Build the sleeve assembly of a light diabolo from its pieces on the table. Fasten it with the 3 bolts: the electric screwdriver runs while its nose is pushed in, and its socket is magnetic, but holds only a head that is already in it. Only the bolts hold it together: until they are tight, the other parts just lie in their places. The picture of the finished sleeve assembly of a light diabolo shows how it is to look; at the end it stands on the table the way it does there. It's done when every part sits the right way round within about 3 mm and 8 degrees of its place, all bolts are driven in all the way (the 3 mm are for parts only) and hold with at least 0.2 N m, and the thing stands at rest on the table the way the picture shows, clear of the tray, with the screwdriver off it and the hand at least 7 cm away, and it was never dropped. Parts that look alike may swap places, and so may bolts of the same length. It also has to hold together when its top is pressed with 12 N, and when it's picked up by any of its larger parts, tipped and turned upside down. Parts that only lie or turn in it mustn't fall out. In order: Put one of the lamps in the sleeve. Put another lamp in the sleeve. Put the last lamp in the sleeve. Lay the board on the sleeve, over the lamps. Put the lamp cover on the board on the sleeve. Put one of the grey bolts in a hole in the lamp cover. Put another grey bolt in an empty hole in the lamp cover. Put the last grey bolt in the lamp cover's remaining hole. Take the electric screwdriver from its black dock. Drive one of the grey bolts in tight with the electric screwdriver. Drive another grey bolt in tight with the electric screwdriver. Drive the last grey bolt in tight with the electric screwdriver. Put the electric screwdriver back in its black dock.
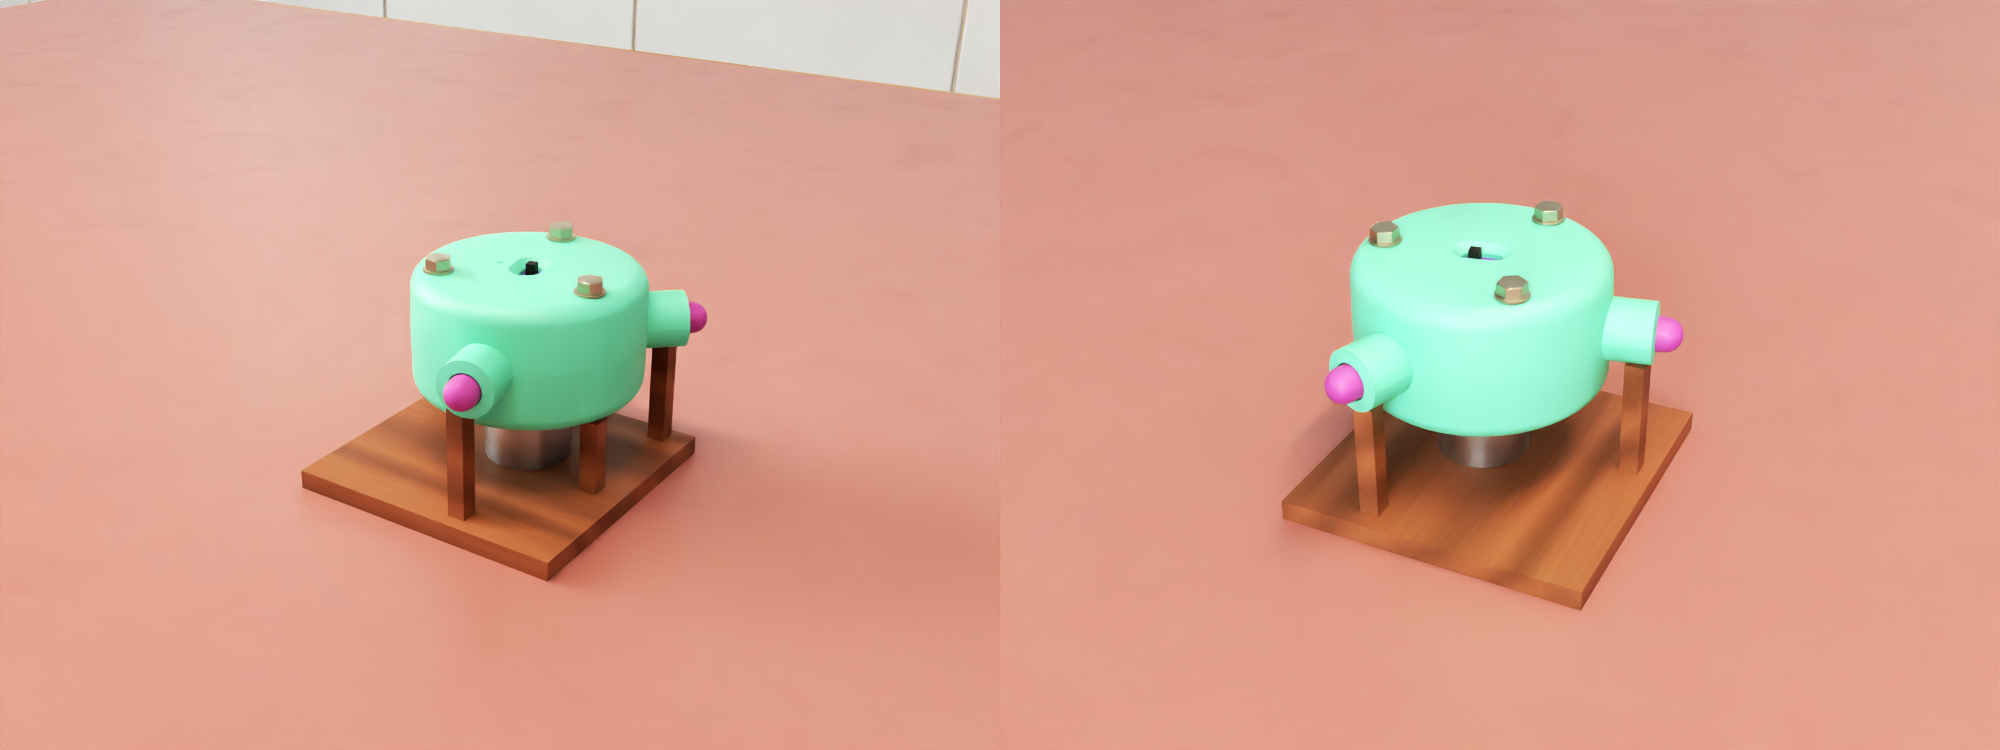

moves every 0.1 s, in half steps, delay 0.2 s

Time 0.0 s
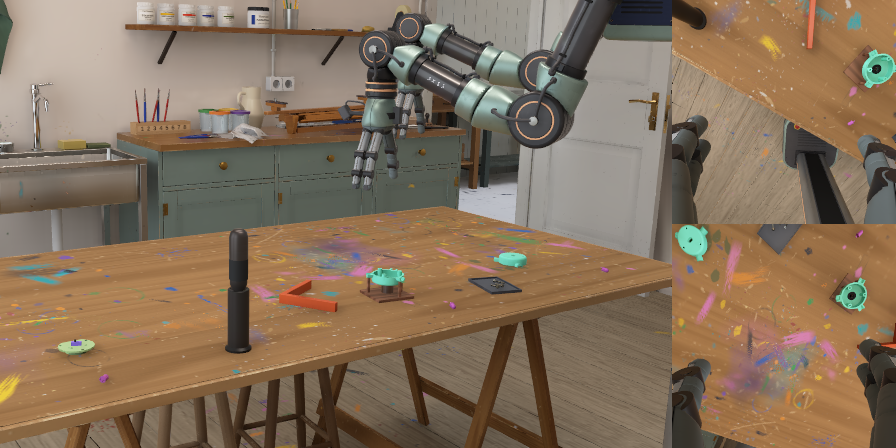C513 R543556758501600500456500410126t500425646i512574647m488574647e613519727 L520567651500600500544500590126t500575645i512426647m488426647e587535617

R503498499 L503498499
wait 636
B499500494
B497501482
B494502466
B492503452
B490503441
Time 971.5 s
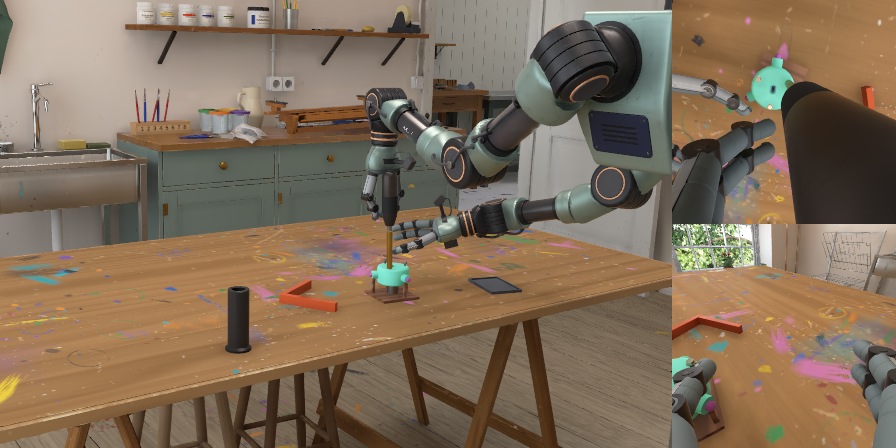C513 R537619738405529508506492600121t500430645i512568647m488568647e646573681 L525596710499600502430501429015t500517645i512484647m488485647e564557642

L501488498t500506500i500494500m500494500
L501490498t500508500i500492500m500492500
L501492498t500509500i500491500m500491500
L501494498i500492500m500492500
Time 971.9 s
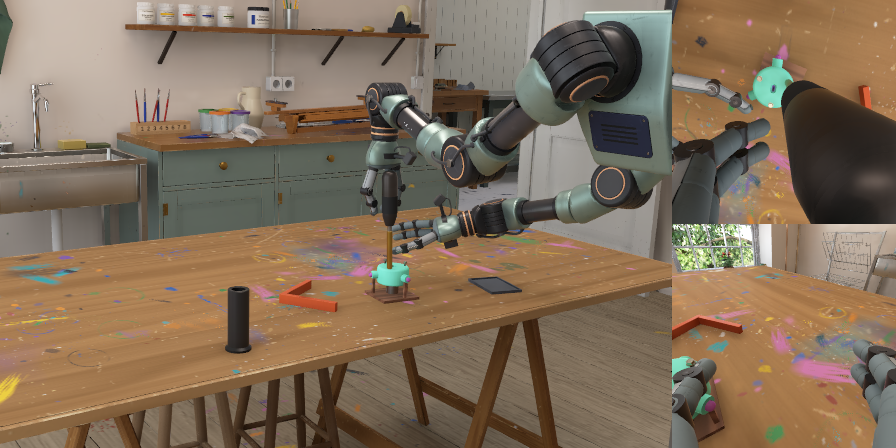C513 R537619738405529508506492600121t500430645i512568647m488568647e646573681 L525593710499600502430501429028t500523645i512479647m488478647e564556642

L501494498t500510500i500490500m500490500
hold
Lt500504500
hold
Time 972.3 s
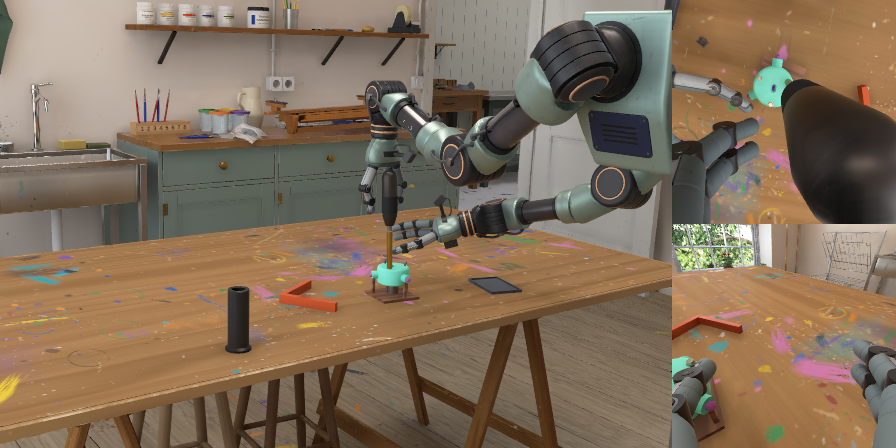C513 R537619738405529508506492600121t500430645i512568647m488568647e646573681 L525592710499600501430501429047t500533645i512469647m488469647e563556642

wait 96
Rt500504500i500498500m500498500
R504494501t500512500i500490500m500489500
R507490505i500489500
R514480507499498502500t500509499i500490499m500490499
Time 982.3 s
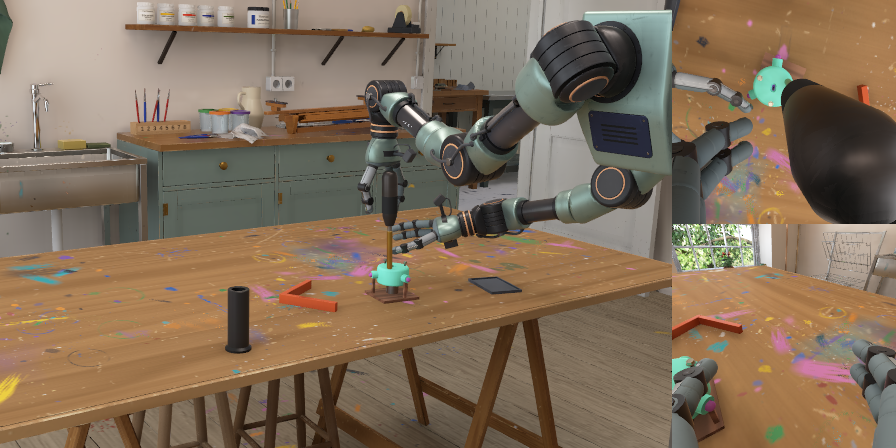C513 R537619738405529508506492600116t500433646i512566647m488567647e646573681 L525592710499600501430501429055t500537645i512465647m488465647e563556642

R521470506499494504500t500505500i500490500m500490500
R527460497497488508500t500504500i500489500m500489500
R528452489496484511500t500505500i500489500m500488500
R530448481494480515500t500507500i500489500m500489500
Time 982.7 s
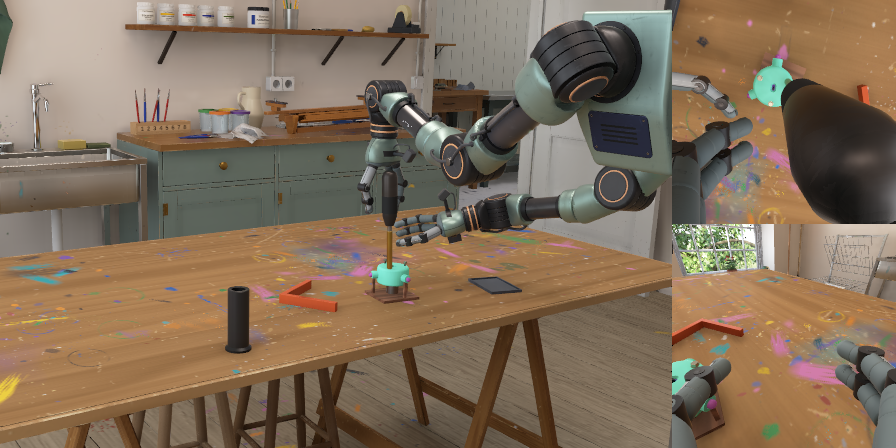C513 R540615740404527505503493600091t500444645i512552647m488552647e648574681 L525592710499600501430501429055t500537645i512465647m488465647e563556642

R531444479494478517500t500508500i500490500m500490500
R536442477491476518500t500509500i500495500m500495500
R539440476491474518500t500509500i500496500m500496500
R541438475493474519500t500508500
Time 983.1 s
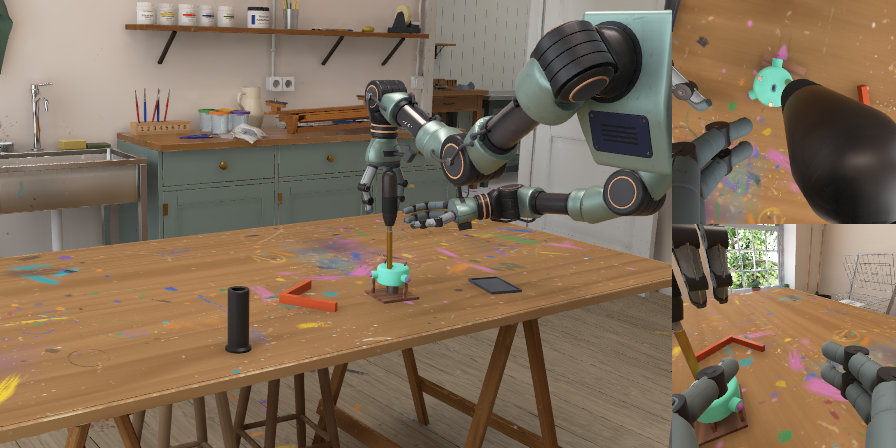C513 R546604736402517490489496599070t500452646i512540647m488539647e653577681 L525592710499600501430501429055t500537645i512465647m488465647e563556642

R539438474492474521500t500503500i500494499m500494499
R530454477494478517500t500510498i500489498m500489498
R519468483496484511500t500502500i500501500m500501500
R510482491
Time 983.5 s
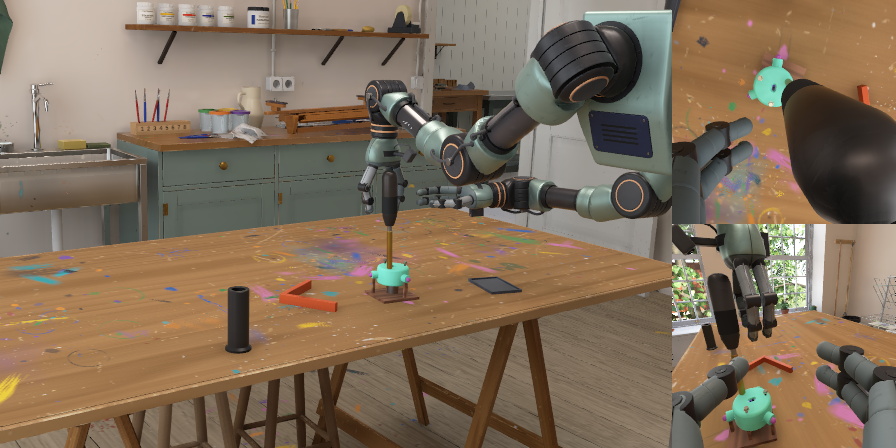C513 R554592731404503472472499596057t500460645i512535646m488535646e657578684 L525592710499600501430501429055t500537645i512465647m488465647e563556642

hold
Ri500502500
hold
L503498497
hold
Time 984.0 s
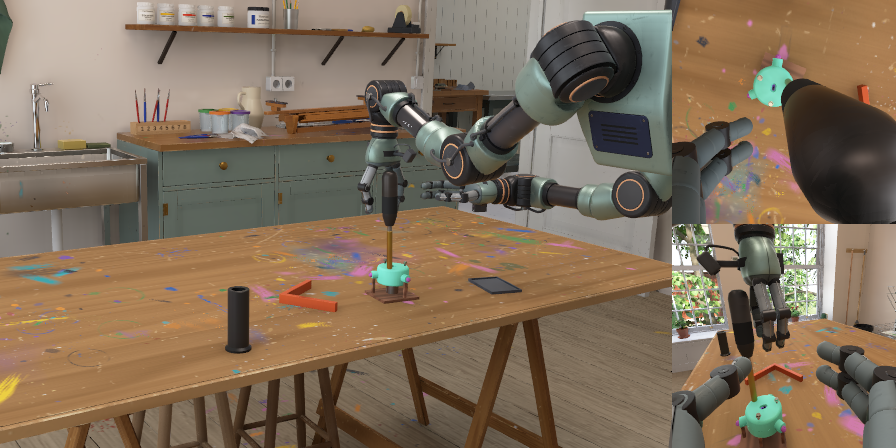C513 R556589729406500467467500594057t500462645i512537647m488537647e658578685 L525592710499600501430501429055t500537645i512465647m488465647e563556642

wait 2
L500498500
L501498503 B499501500
L501496503 B498502500
L502496505 B496502500
L502496507 B495503500
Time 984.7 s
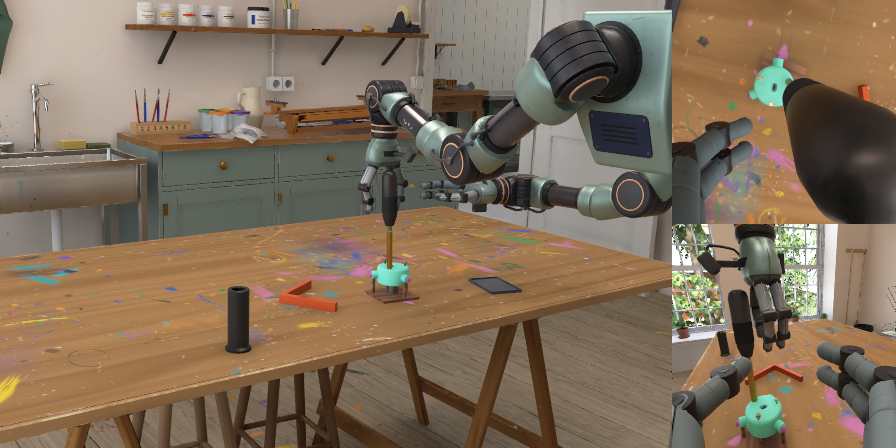C513 R556589729405500467467500595057t500462645i512537647m488537647e658578685 L525592710499600501430500429055t500537645i512465647m488465647e563556642

L501498509 B495504500
L502498511 B494504500
L499500515 B493505500
L500498517 B493505500
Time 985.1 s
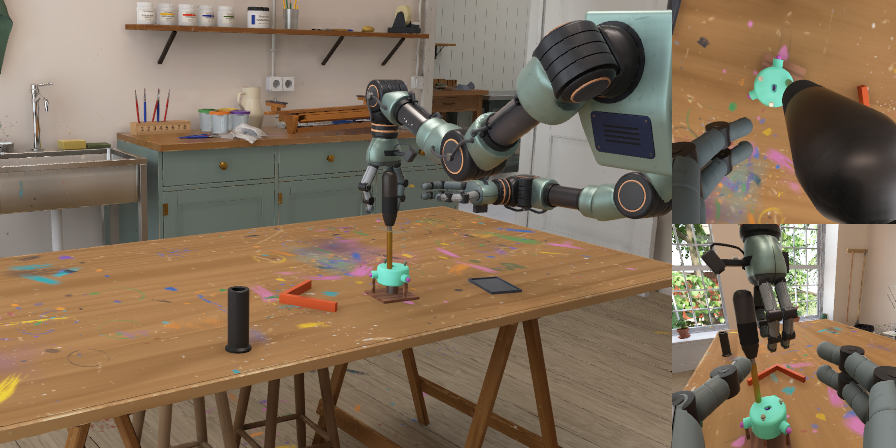C513 R556589727405500467467500595057t500462645i512537647m488537647e658578682 L525592710499600501430500429055t500537645i512465647m488465647e563554641

L503496516502500501500 B493506500
L502496518 B492506500
L502498518 B491506500
L500496517 B491505500
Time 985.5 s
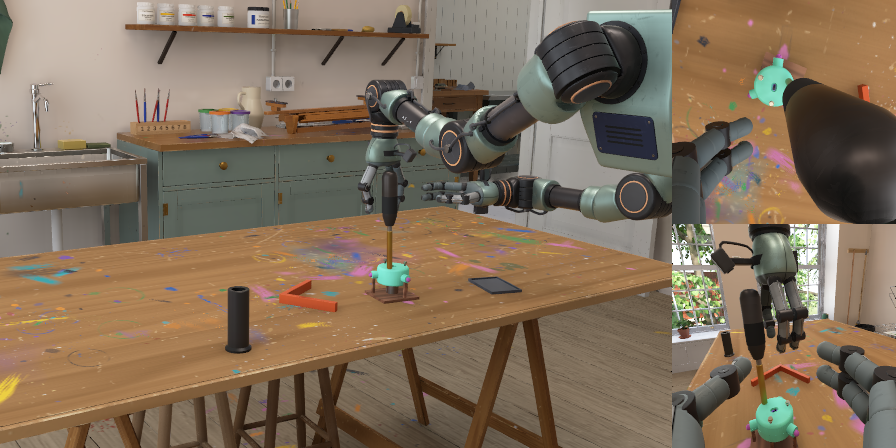C513 R556589723405500467467500595057t500462645i512537647m488537647e658578679 L525592710499600502430501429055t500537645i512465647m488465647e562550640

L500498517 B492506500
L502496518 B492506500
L500498517 B492506500
L501498515 B492505500
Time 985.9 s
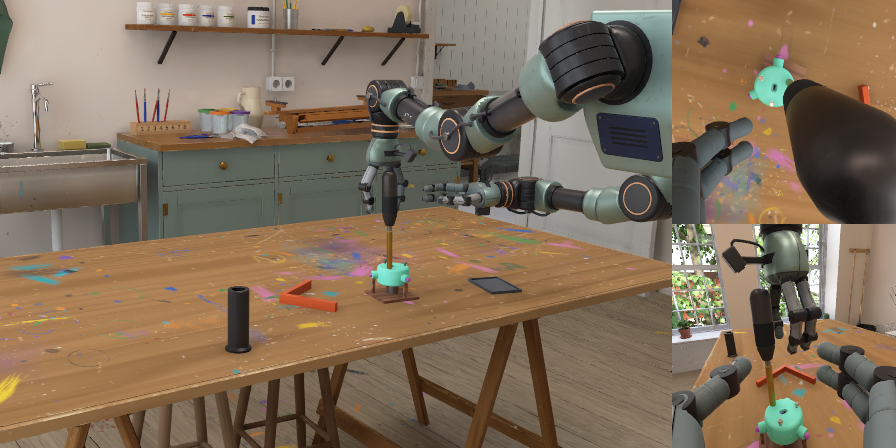C513 R556589719405500467467500595057t500462645i512537647m488537647e658578675 L525592710499600502430501429055t500537645i512465647m488465647e561544638

L502496511 B493505500
L502496511 B494505500
L502498511 B494504500
L501498509 B495503500
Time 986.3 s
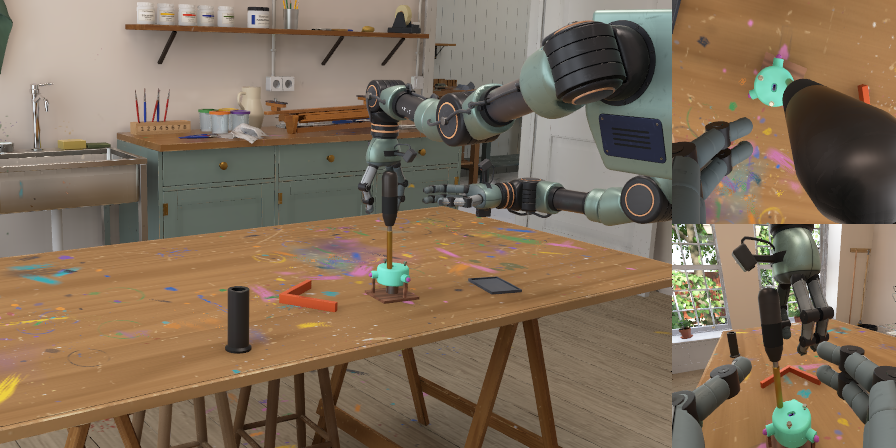C513 R556589715405500467467500595057t500462645i512537647m488537647e658578671 L525592710499600502430501429055t500537645i512465647m488465647e560537637

L501498504 B496503500
L504496501e493446508 B497503500
hold
L502496494
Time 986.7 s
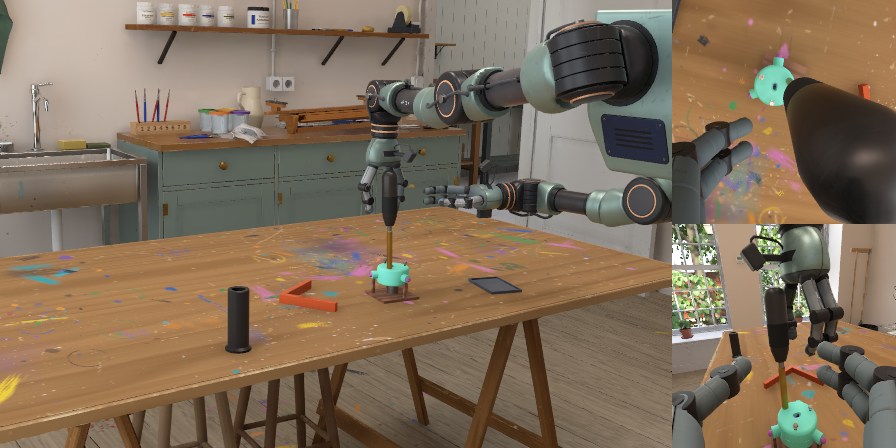C513 R556589712405500467467500595057t500462645i512537647m488537647e658578668 L525592710499600502430500429055t500537645i512465647m488465647e558528636

hold
hold
hold
hold
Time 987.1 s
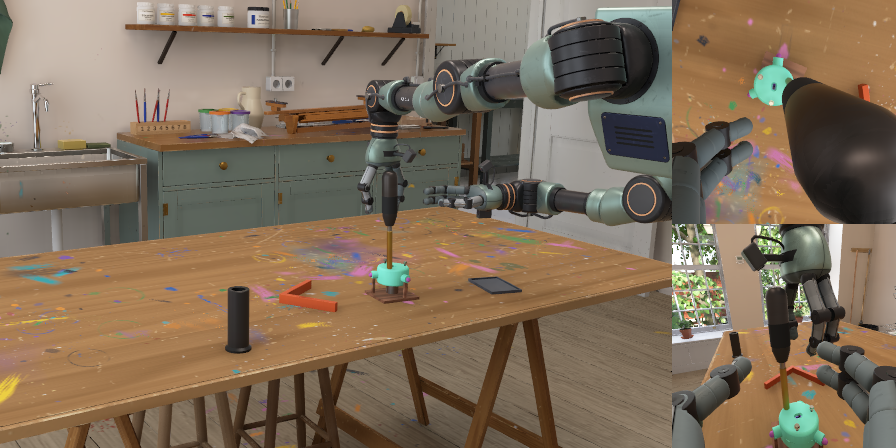C513 R556589712405500467467500595057t500462645i512537647m488537647e658577668 L525592710499600502430501429055t500537645i512465647m488465647e558524636

hold
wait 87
Lt500501500i500499500m500499500
L502496490e499514497
L498496487
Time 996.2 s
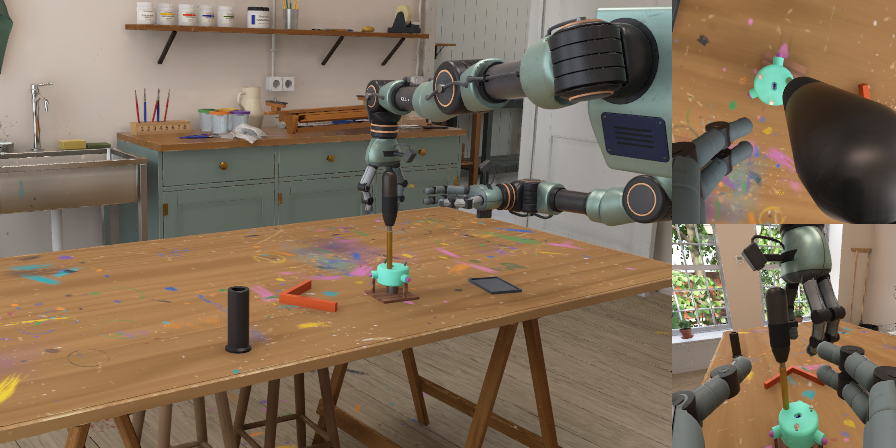C513 R556589712405500467467500595057t500462645i512537647m488537647e658577668 L525592710499600502430501429055t500537645i512465647m488465647e558524636

L496498482
L497498478
L503498475501500498500
L510498474
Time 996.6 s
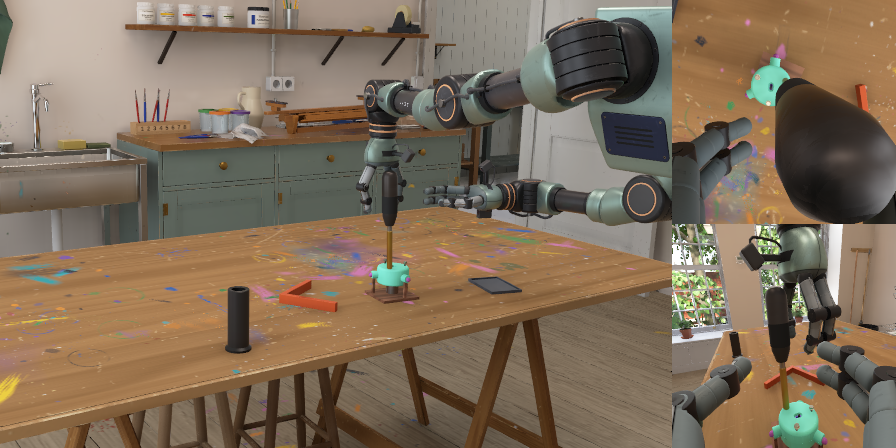C513 R556589712405500467467500595057t500462645i512537647m488537647e658577668 L524592709499600502430501429056t500537645i512464647m488464647e558530635

L517498472503500497500
L522498474502498494500
L522498476502492494500
L518498481501482496500
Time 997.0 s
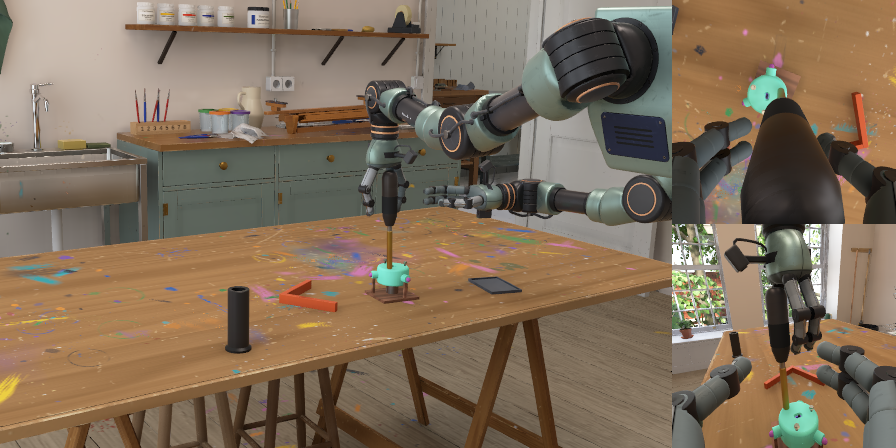C513 R556589712406500467467500594057t500462645i512537647m488537647e658577668 L526592704501600504430503429056t500537645i512464647m488464647e560543631

L512500485499464496500
L508498490498448495500
L505498493497434497500
L501496496497426497500
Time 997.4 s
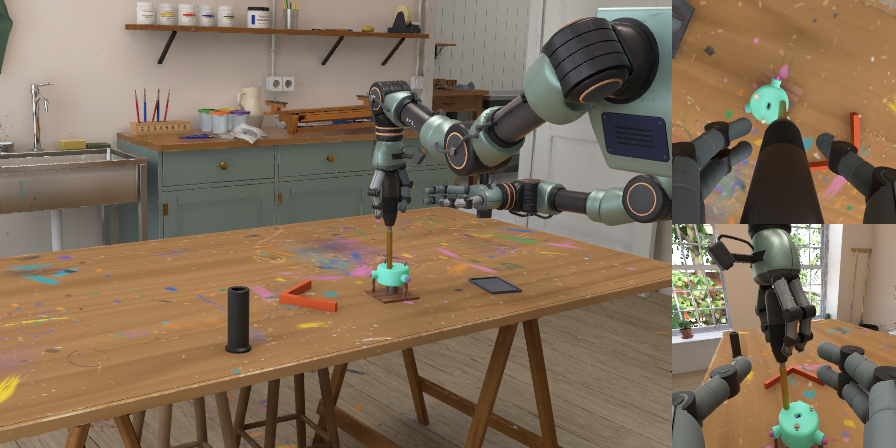C513 R556589712405500467467500595057t500462645i512537647m488537647e658577668 L529592701504600504444506417056t500537645i512464647m488464647e563549629

L501496496497424497500
L501496496497422497500
L503498497497422497500
L503498499497422497500
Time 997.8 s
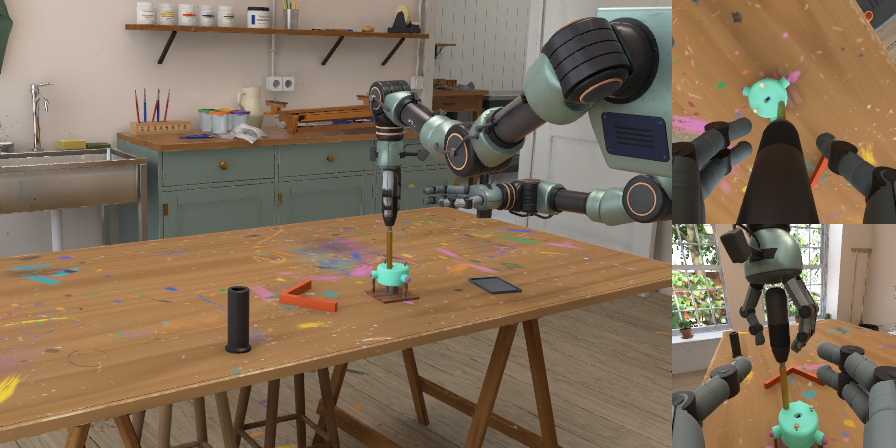C513 R556589712405500467467500595057t500462645i512537647m488537647e658577668 L529592700504600504494504400056t500537645i512464647m488464647e563550629

L503498499497422497500
L503498497499424497500
L503498497499424497500
L503498497497422497500
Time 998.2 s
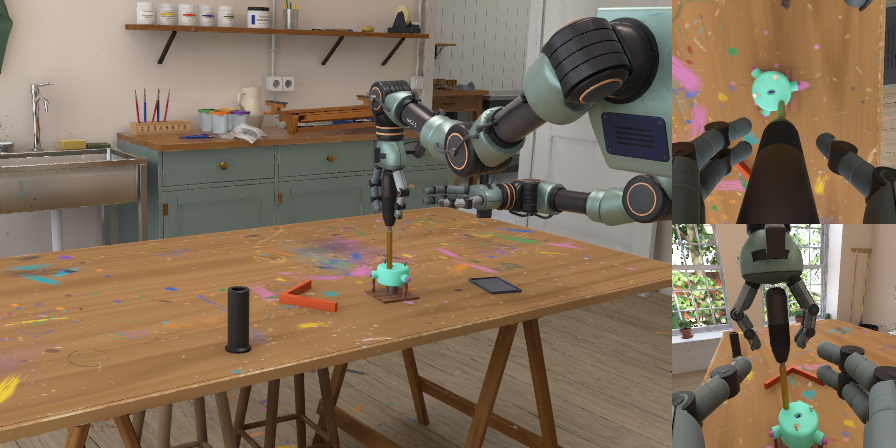C513 R556589712405500467467500595057t500462645i512537647m488537647e658577668 L529592700504600504547501412056t500537645i512464647m488464647e563550629

L503498499497420497500
L503498499497422497500
L501498498497422497500
L500496500497422497500
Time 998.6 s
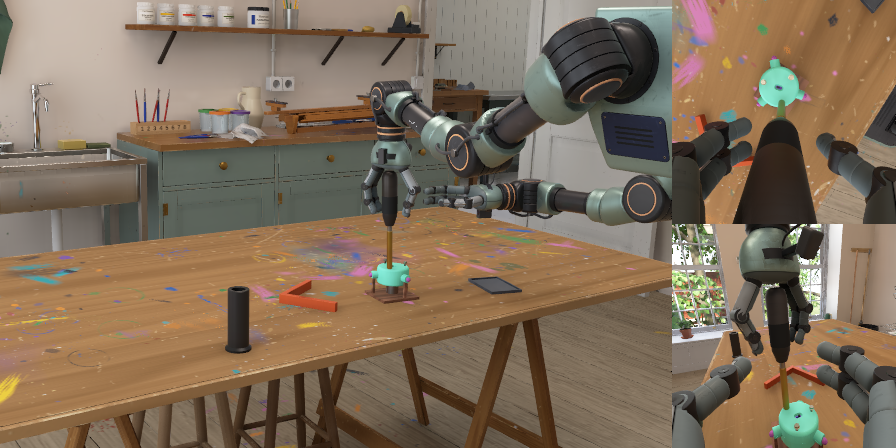C513 R556589712405500467467500595057t500462645i512537647m488537647e658577668 L530592700504600504587499451056t500537645i512464647m488464647e564550629

L499498497497424497500
L499498497497428497500
L501498498499438497500
L501498498499452497500
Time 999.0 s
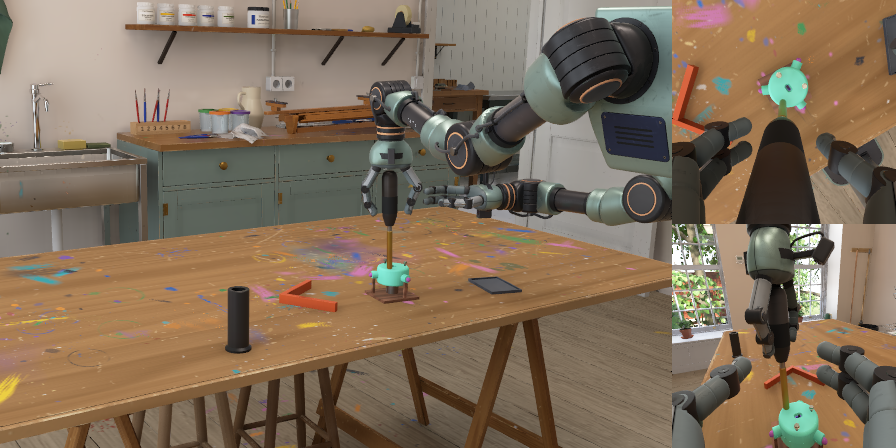C513 R556589712405500467467500595057t500462645i512537647m488537647e658577668 L529592701504600504600496503056t500537645i512464647m488464647e563549629

L503500499501472498500
L501500498500488500500
hold
hold
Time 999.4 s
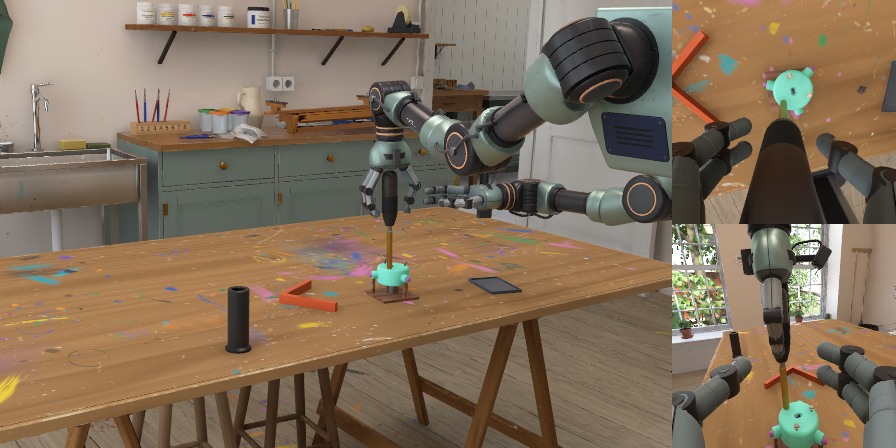C513 R556589712405500467467500595057t500462645i512537647m488537647e658577668 L529592701504600505595494532056t500537645i512464647m488464647e563549629

L501498498500500500500
hold
hold
hold
hold
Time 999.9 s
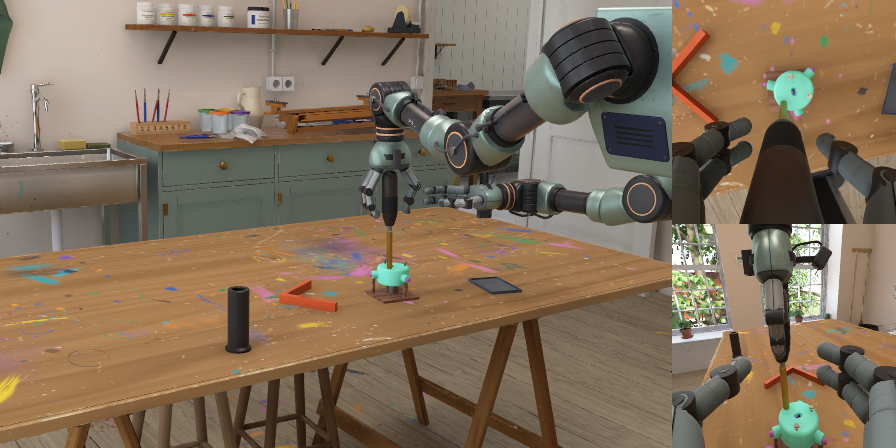C513 R556589712405500467467500595057t500462645i512537647m488537647e658577668 L529592701504600504594495533056t500537645i512464647m488464647e563549629

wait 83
Lt500497500i500503500m500503500
L503500499503500499500
L503502499t500496500i500503500m500503500
L501502498t500495499i500504499m500504499
Lt500495499i500504499m500504499
Li500504500m500504500
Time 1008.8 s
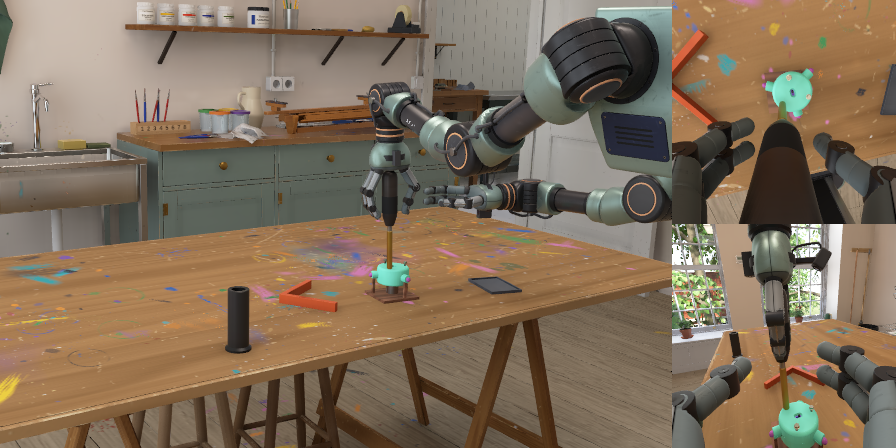C513 R556589712405500467467500595057t500462645i512537647m488537647e658577668 L529593701505600505594494533050t500534645i512467647m488467647e563550629

Lt500497500i500503500m500503500
Lt500497500i500503500m500503500
Lt500501501i500499501m500499501
hold
L503500497i500499500m500499500
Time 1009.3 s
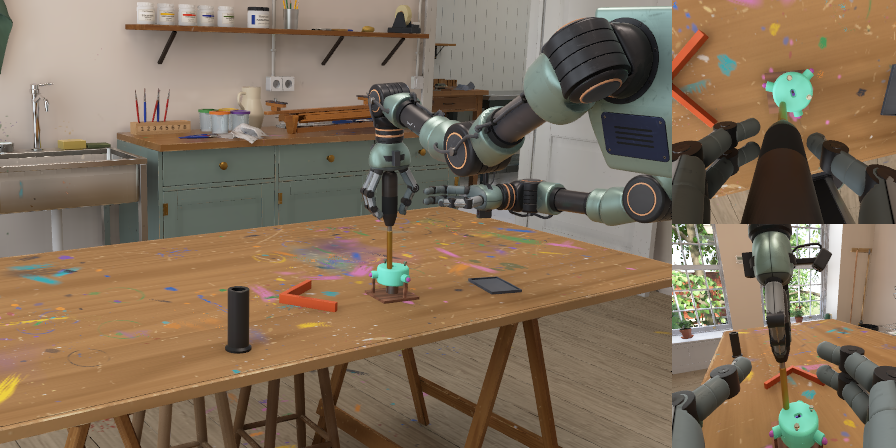C513 R556589712405500467467500595057t500462645i512537647m488537647e658577668 L529593701505600505594494533042t500529645i512471647m488471647e563550629

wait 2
L501498496
hold
L501500496
L501500496
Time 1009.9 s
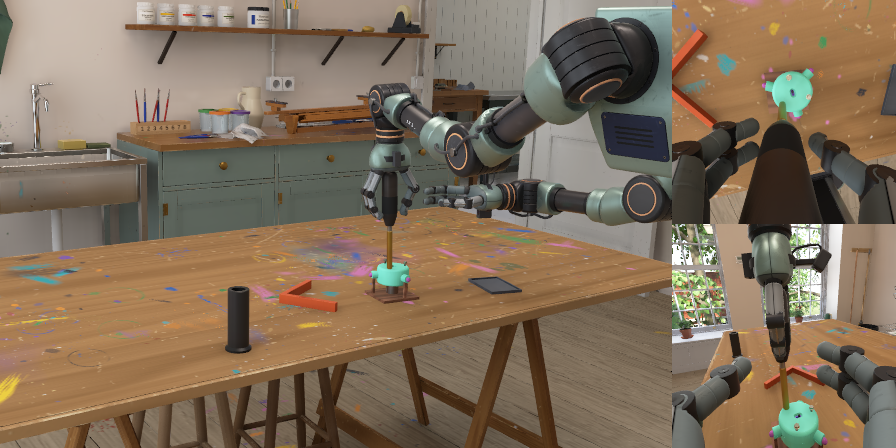C513 R556589712405500467467500595057t500462645i512537647m488537647e658577668 L529593701505600505594494533043t500530646i512471646m488471646e563550628

hold
L501500498
L501500498
L503500499
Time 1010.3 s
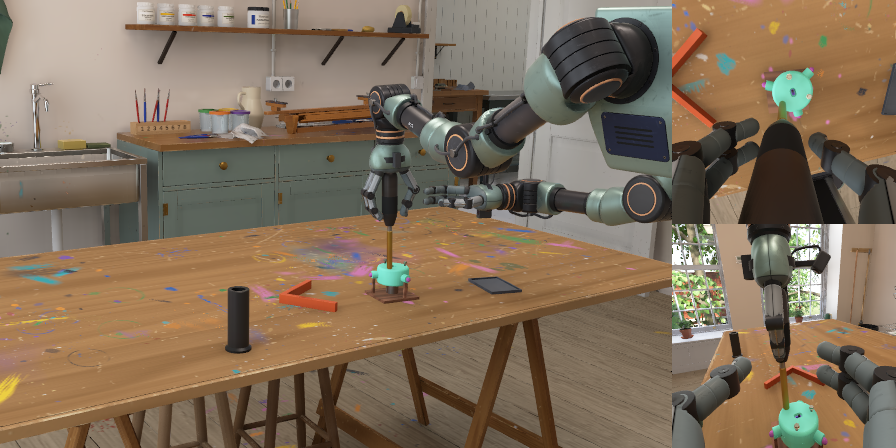C513 R556589712405500467467500595057t500462645i512537647m488537647e658577668 L529594701505600505594494533043t500530646i512471646m488471646e563550628

L503500499
hold
L501500498
L501502496
L501502496
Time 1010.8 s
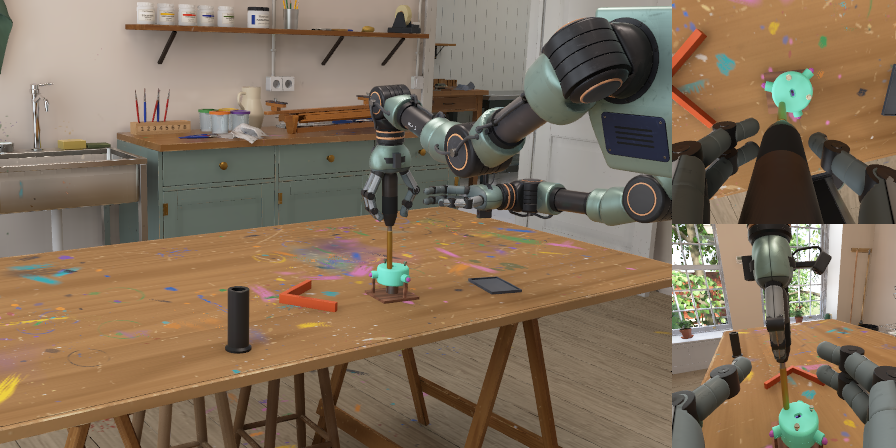C513 R556589712405500467467500595057t500462645i512537647m488537647e658577668 L530594701505600505594494533043t500530646i512471646m488471646e563550628

L501498498
hold
hold
hold
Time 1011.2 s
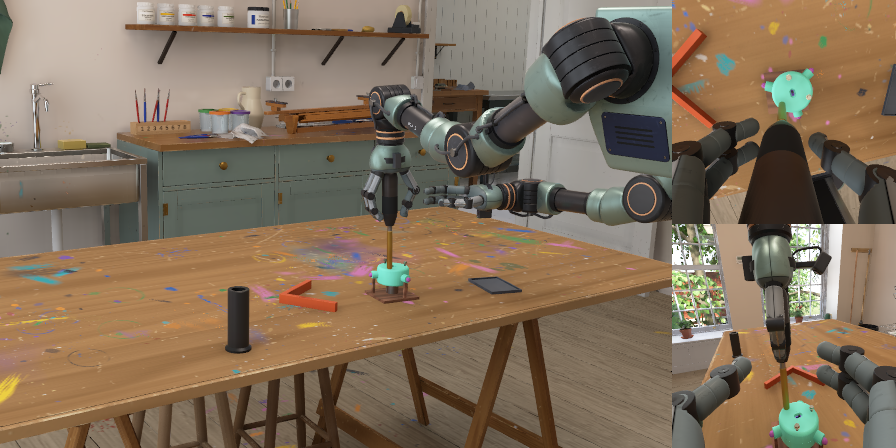C513 R556589712405500467467500595057t500462645i512537647m488537647e658577668 L530594701505600505594494533043t500530646i512471646m488471646e563550628

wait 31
Lt500497500i500503500m500503500
Lt500497499i500502500m500502500
Lt500495499i500503500m500503500
Lt500495499i500503499m500503499
Lt500497500m500502500
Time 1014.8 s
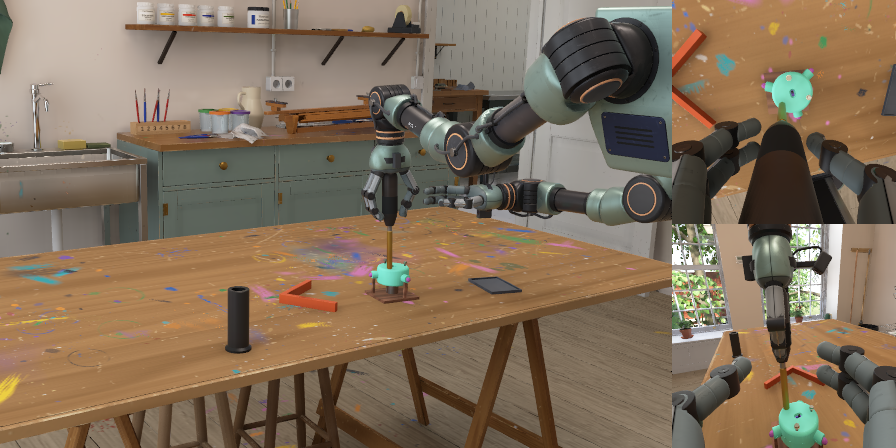C513 R556589712405500467467500595057t500462645i512537647m488537647e658577668 L530594701505600505594494533039t500528645i512472646m488472646e563550629

Lt500497500i500503500m500503500
hold
Lt500498500i500503500m500503500
Lt500498500
Lt500498500i500502500m500502500
Lt500497500i500502500m500502500
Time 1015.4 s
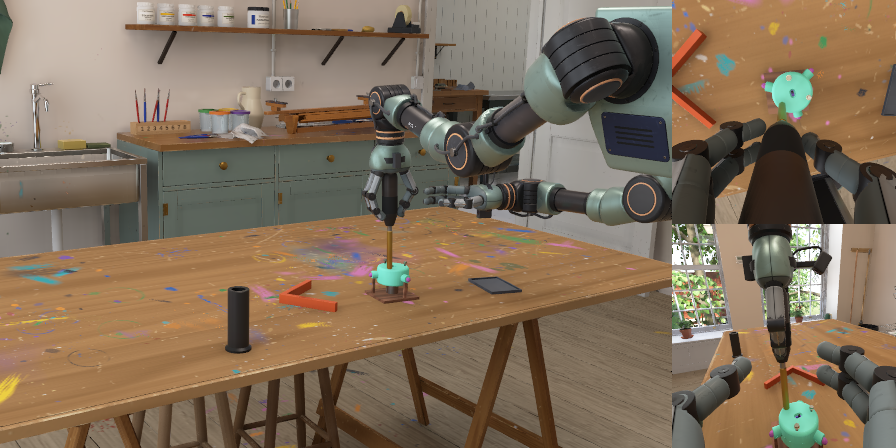C513 R556589712405500467467500595057t500462645i512537647m488537647e658577668 L530594701505600505594494533029t500523645i512477646m488477646e563550629

Li500503500m500502500
Lm500502500
Lt500497499m500503499
Lt500496499i500503499
hold
Lm500502500
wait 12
L503498499499500502500
L504498499499500504500
L504498501497500503500
L504500501497500503500
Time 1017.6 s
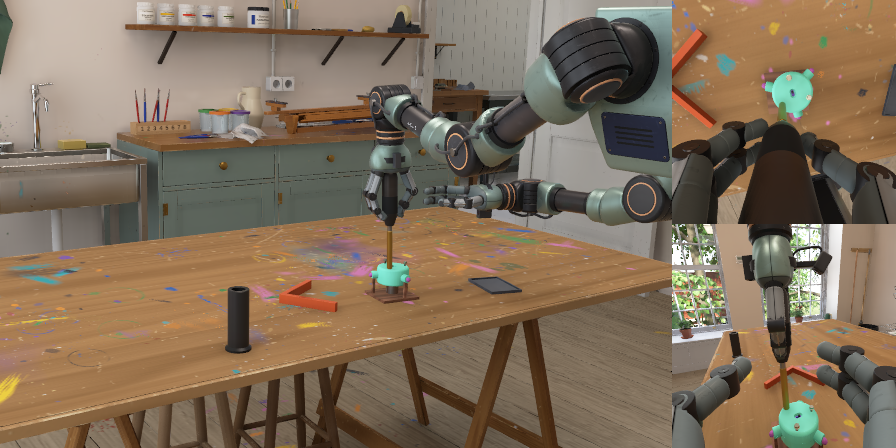C513 R556589712405500467467500595057t500462645i512537647m488537647e658577668 L530594702504600505594494533026t500521645i512478646m488479646e563550629

L506500502496500505500i500503500
L506498502496500505500
L504498501497500503500
L502500501
